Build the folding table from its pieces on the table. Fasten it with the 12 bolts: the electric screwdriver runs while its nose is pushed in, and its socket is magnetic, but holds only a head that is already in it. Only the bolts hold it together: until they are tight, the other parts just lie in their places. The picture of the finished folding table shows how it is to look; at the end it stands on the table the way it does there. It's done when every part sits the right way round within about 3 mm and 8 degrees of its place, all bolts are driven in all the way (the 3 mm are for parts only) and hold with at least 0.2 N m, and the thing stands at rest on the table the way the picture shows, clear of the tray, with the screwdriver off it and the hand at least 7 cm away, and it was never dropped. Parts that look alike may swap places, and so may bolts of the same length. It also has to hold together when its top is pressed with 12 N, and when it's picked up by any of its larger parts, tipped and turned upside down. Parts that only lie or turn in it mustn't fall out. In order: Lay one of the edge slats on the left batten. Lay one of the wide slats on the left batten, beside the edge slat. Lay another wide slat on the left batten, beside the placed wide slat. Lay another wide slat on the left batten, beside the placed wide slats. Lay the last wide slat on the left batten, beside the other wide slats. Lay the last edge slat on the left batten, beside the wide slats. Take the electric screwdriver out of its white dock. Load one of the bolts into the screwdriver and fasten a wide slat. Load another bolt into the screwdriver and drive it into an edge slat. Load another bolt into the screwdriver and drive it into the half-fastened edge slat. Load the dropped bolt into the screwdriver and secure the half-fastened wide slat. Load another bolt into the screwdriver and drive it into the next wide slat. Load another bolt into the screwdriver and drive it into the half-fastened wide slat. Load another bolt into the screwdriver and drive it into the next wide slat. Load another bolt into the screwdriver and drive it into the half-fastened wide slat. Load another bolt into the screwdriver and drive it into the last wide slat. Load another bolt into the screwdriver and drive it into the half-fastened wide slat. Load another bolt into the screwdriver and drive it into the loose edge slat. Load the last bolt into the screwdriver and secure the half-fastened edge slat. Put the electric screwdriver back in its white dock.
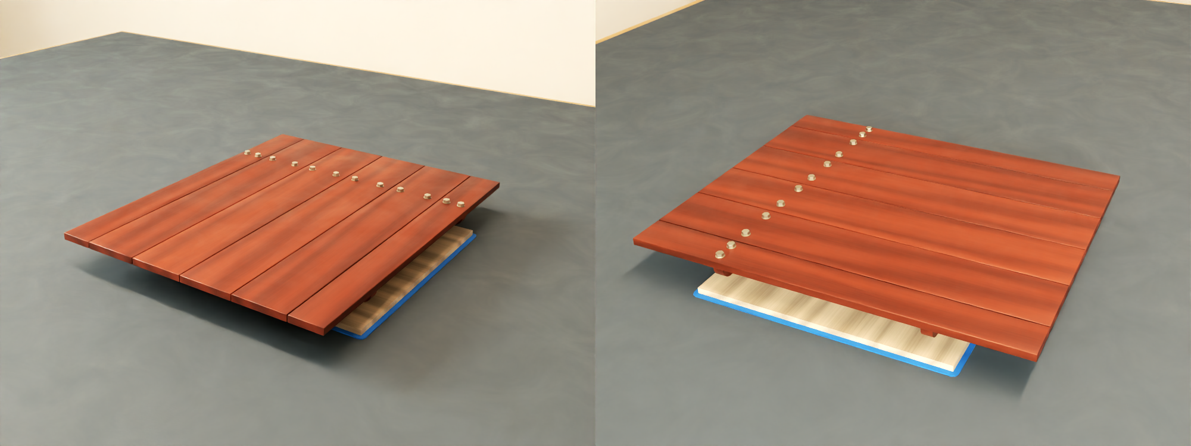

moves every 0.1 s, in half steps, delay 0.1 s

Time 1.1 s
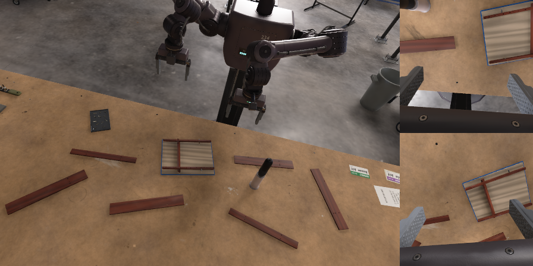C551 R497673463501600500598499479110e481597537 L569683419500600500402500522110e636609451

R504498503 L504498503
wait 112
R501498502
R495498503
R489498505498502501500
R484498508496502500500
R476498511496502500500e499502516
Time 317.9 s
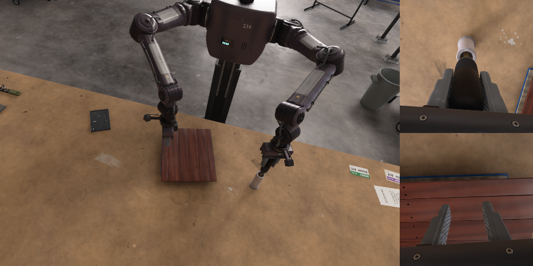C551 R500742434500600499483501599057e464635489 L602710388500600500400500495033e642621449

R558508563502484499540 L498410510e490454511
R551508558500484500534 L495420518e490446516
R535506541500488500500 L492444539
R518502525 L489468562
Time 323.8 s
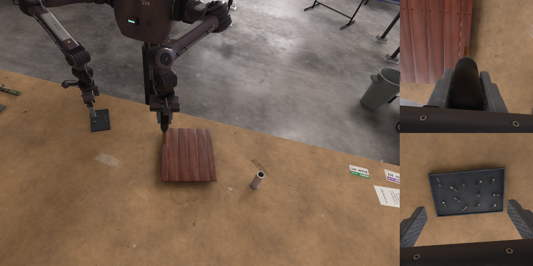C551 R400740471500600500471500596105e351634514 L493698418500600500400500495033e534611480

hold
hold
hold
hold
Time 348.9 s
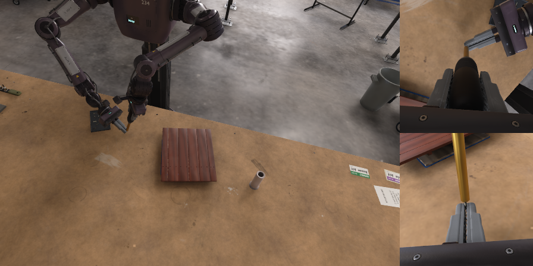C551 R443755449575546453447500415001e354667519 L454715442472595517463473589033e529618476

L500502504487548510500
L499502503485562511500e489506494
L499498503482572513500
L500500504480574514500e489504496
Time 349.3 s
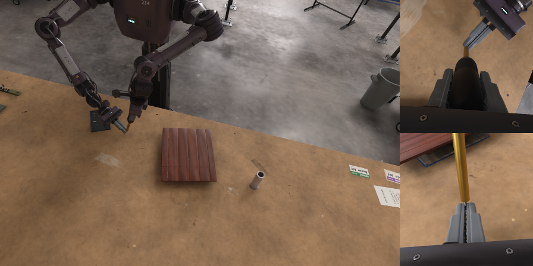C551 R443755449575547453447500415001e354667519 L454716442472594518516486598033e528617475

L501500506479576516500
L500500504481576516500e492508497
L500500504482572513500
L500500504485556511500e491508495
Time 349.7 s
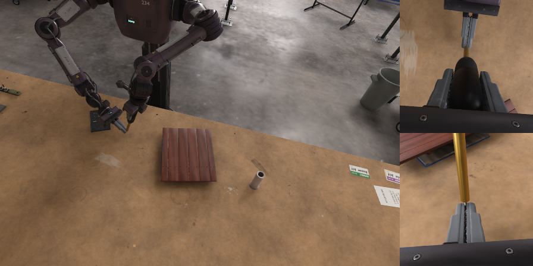C551 R443755449575547453447500415001e354668519 L454716442472594519566504575033e527618475

L500498504490536507500
L503500505497518504500
hold
hold
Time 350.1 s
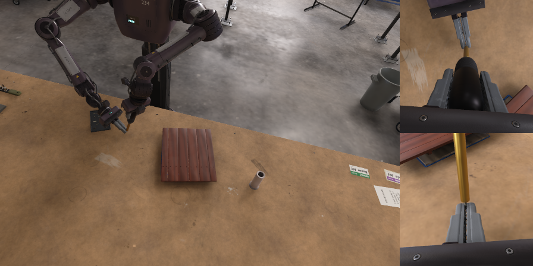C551 R443755449575547453447500415001e354667519 L454716442472594519574509566033e528618475

hold
hold
hold
hold
L500500504
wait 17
R501498502500500500514
R501498502500500500507
hold
R501498502
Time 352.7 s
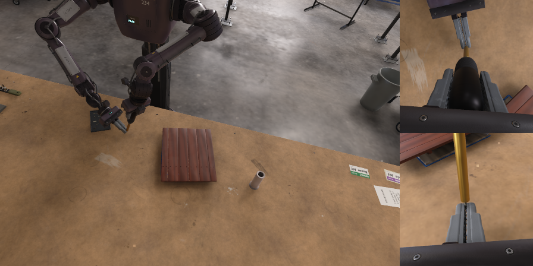C551 R444755449575547453447500415013e354667519 L454716442472594520574508567033e527618475

hold
hold
hold
R498498505 L501492502
R494494507 L504486500
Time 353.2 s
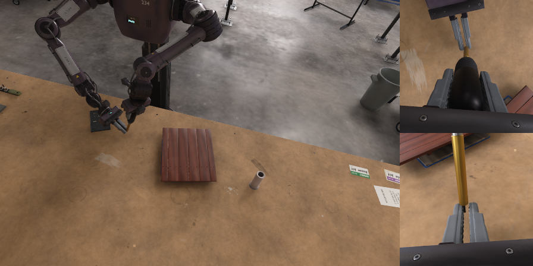C551 R444755449575547453447500415007e354667519 L454716442472594520574508567033e527618475

R487486510502502499500 L514478496501494497500
R482476517504504500500 L527476492502486495500
R473472523517510499500 L540478486504474494500
R464476528534518497500 L554486479507462490500
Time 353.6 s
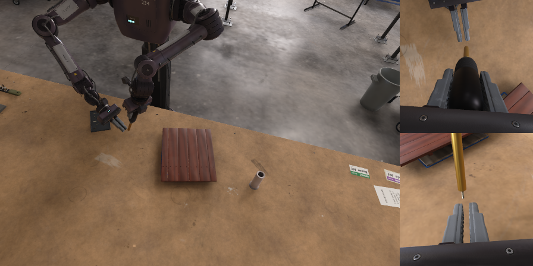C551 R439751452573549453443506418007e349663522 L460712440474595518566504575033e531616477

R455488532552532498500 L567494473508452485500
R450504539568544499500 L575498471509444482500
R446510541572552499500 L579498470508440483500
R446510541572558502500e487472506 L578496468508440483500
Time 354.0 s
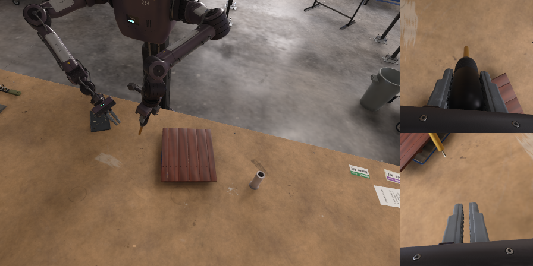C551 R428751460560569460422539451007e341656528 L476712433478597514530493595033e538618478

R443510544571566504500 L579496470508440485500
R440512546570574507500 L579494472507440486500
R440512546563578512500 L576494473505442487500
R442508545556578516500 L570496474505444487500
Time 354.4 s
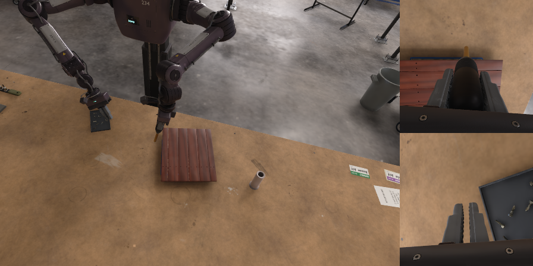C551 R415753469538589475413543522007e340652529 L493711425483598510483487598033e543620480

R444506546548580517500e511494481 L571498473503442488500
R444508546542582520500 L576498469503440488500e505506502
R447506542537578522500 L579498470503440488500
R452506538531572523500 L579496470501440488500
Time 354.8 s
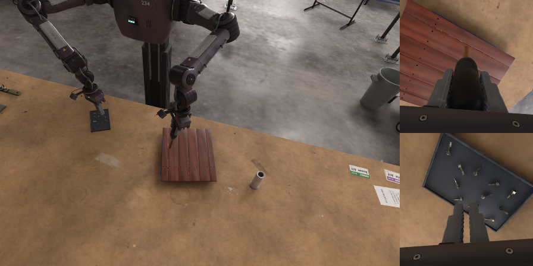C551 R403755479513599490441516579007e341651527 L510712418489599507440488579033e546621481

R464504528521556521500 L576496469499440489500
R476502520514536516500 L576494469499438489500
R486500513508520507500 L576496469498438490500
L574498470498438490500e483512488
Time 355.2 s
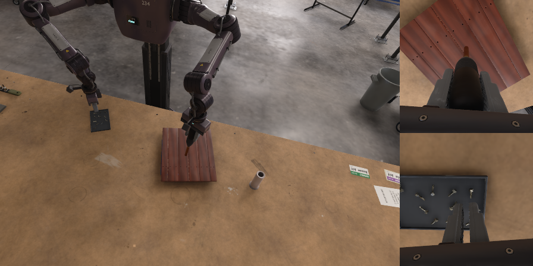C551 R397755483501600500466501594007e344653524 L526711411494600503412493547033e547624481

L570498474498442492500
L561496476497448493500
L550502483496460495500
L535504490496470495500
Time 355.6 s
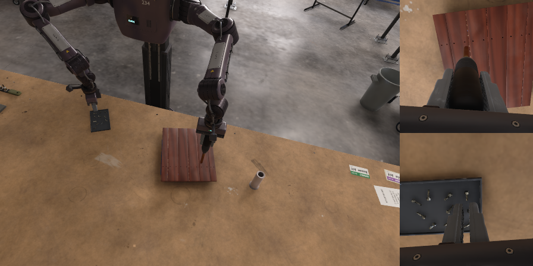C551 R397756483501600500468500595007e344653524 L541712405499600499400499506033e545627479

L521506497498482496500
L507506501
hold
L498498505500500500500
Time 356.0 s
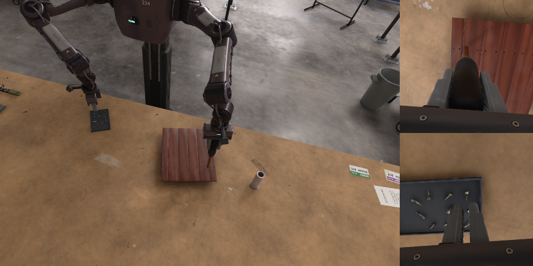C551 R397755483501600500468500595007e344653524 L545714403501600498400500495033e544629479

L498496505
hold
hold
hold
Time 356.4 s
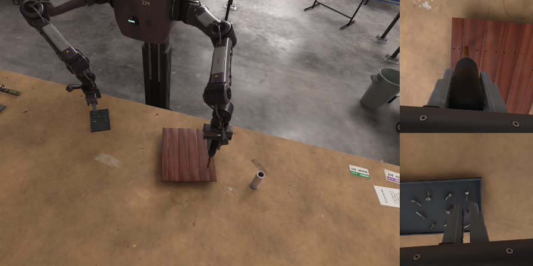C551 R397756483501600500468500595007e344653524 L545714403500600498400500495033e544629478

hold
hold
hold
hold
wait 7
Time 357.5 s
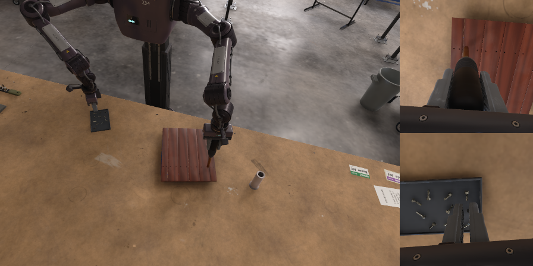C551 R397756483501600500468500595007e344653524 L545714403500600498400500495033e544629478

hold
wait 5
R499500503 L497496508
R499506503 L494496511
R498512505498502501500 L495498513
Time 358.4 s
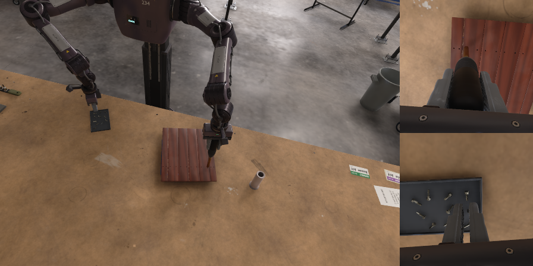C551 R397757483500600500468500595007e344653523 L544714404501600498400500495033e545629479

R498518505498504501500 L496500511
R499520503500504500500
R500522500500504500500 L496502506
R500520500 L498504505
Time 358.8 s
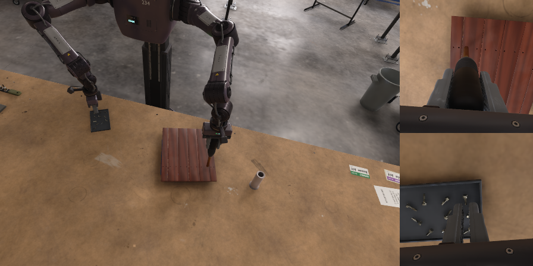C551 R397761484500600500470500596007e345655523 L544714404501600498400501495033e546629480

R499516503 L498506505
R499510503
R501506502
R500504500
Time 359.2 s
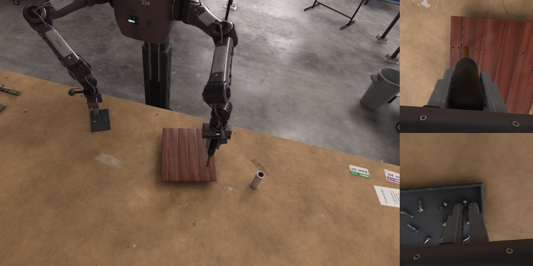C551 R397764484500600500471500596007e346657523 L544715404500600498400500495033e545629479

hold
hold
L500504504
hold
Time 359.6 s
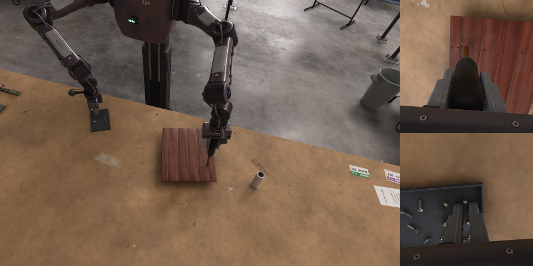C551 R397764484500600500471500596007e346657523 L544715404500600498400500495033e545629479

hold
hold
L501502506
L501496506
